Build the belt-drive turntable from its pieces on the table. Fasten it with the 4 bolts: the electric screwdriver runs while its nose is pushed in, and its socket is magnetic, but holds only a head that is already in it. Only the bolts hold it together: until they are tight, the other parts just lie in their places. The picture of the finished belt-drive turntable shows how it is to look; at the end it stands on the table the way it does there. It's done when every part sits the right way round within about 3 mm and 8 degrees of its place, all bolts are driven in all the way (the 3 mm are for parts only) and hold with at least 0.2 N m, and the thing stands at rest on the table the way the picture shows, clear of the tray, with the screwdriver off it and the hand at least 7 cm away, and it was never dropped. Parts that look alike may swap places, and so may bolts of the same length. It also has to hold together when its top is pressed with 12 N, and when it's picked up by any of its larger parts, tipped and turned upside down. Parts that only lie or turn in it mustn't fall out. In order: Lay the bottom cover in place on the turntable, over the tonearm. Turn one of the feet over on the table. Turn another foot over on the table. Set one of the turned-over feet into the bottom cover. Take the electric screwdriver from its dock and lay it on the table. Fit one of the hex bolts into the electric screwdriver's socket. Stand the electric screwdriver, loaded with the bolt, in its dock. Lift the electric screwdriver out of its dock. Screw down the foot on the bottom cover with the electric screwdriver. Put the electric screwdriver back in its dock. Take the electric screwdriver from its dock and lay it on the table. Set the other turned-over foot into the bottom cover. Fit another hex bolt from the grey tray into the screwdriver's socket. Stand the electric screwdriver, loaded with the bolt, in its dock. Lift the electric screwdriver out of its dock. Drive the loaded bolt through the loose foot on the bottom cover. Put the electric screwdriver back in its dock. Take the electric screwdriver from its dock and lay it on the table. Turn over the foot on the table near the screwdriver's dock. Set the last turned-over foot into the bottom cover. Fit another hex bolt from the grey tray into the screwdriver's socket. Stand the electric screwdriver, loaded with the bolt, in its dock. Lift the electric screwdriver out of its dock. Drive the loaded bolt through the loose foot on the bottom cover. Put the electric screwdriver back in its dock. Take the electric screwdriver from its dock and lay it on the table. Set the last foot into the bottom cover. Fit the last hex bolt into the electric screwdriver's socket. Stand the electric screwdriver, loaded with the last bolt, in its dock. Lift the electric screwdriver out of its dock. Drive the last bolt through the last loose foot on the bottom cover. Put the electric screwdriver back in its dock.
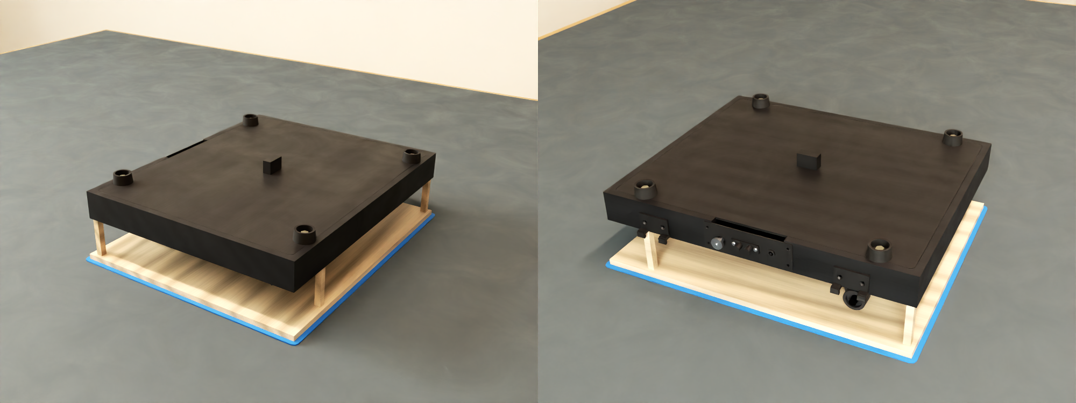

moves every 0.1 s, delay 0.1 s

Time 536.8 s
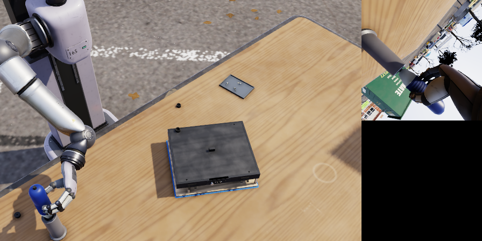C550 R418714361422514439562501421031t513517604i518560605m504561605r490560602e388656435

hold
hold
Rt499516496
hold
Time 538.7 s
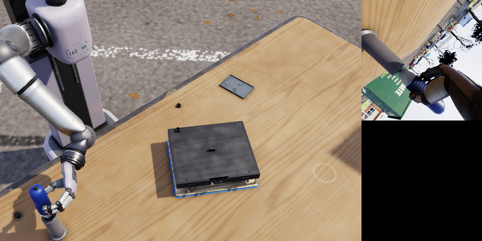C550 R418714361422514439562501421031t513517605i518560605m504561605r490561602e388656435

Rr500498500
hold
hold
hold
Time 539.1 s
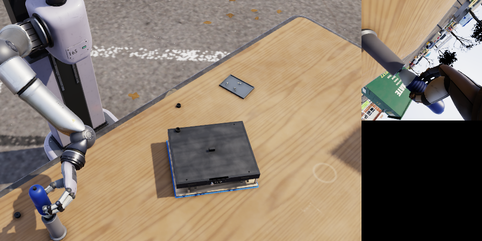C550 R418714361422514439562501421031t513517604i518560605m504561605r490561602e388656435

hold
hold
hold
hold
hold
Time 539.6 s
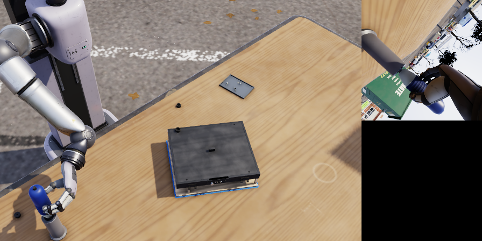C550 R418714361422514439562501421031t513517604i518560605m504561605r490561602e388656435

hold
hold
hold
hold
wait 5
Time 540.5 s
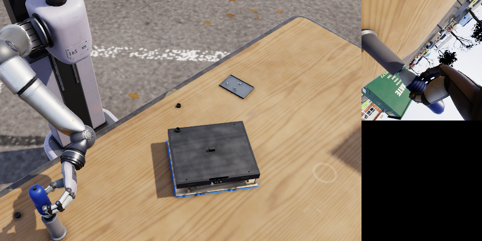C550 R418714361422514439562501421031t513517604i518560605m504561605r490561602e388656435

hold
hold
hold
Rr499498499
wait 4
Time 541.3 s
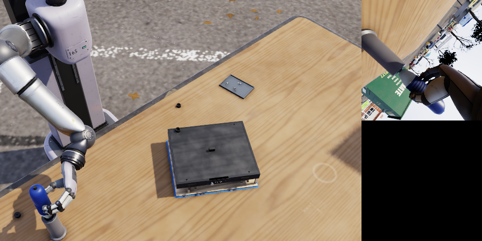C550 R418714361422514439562501421031t513517604i518560605m504561605r489561602e388656435

hold
hold
hold
hold
hold
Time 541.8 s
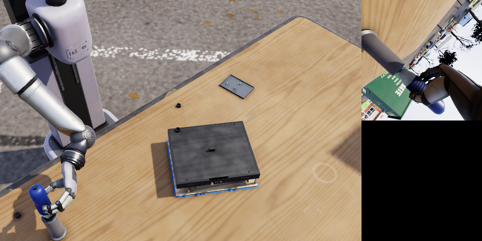C550 R418714361422514439562501421031t513517604i518560605m504561605r489561602e388656435

R500499502
R500500502
R500501501r501499500
R500501501
R500501501
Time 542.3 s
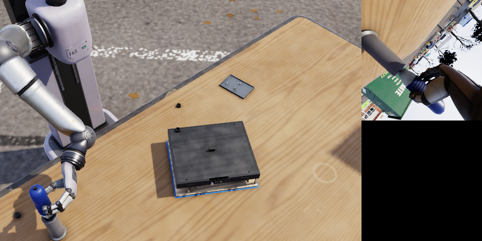C550 R418715361422514439562501421031t513517604i518560605m504561605r490561602e388657435

R500502502
R500502502
R500502502
R500501502
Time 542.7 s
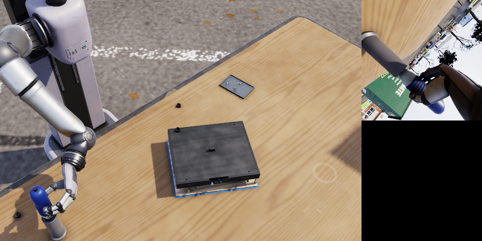C550 R418716361422514439562501422031t513517604i518560605m504561605r490561602e389657435

R500501502e498504498
R500498502
hold
hold
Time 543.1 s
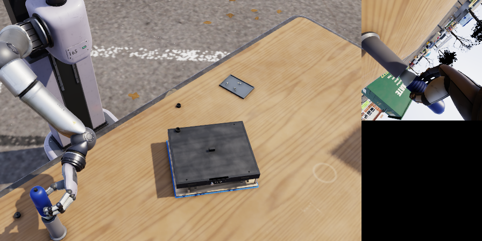C550 R418716362422514439562501421031t513517604i518561605m504561605r490561602e388658435

hold
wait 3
Rt500516497
hold
hold
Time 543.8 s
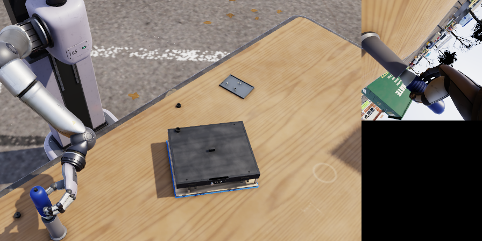C550 R418716362422514439562501421031t513517604i518561605m504561605r490561602e388658435

Rt500516496r499499500
R500498501
hold
Rr500498500
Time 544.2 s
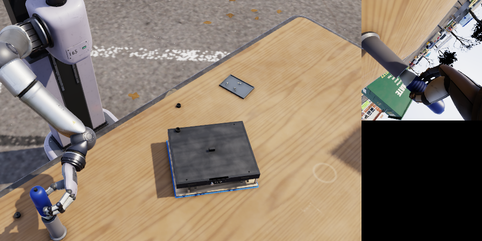C550 R418716362422514439562501421031t513517605i518561605m504561605r489561602e388658435

hold
hold
hold
hold
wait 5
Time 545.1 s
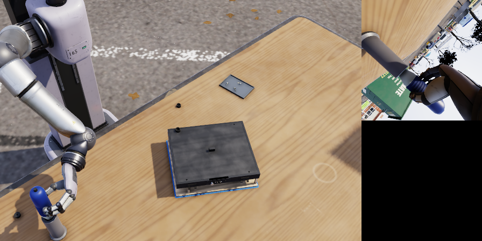C550 R418716361422514439562501421031t513517605i518561605m504561605r489561602e388658435

hold
hold
Rm499495499
hold
hold
Rm500496499
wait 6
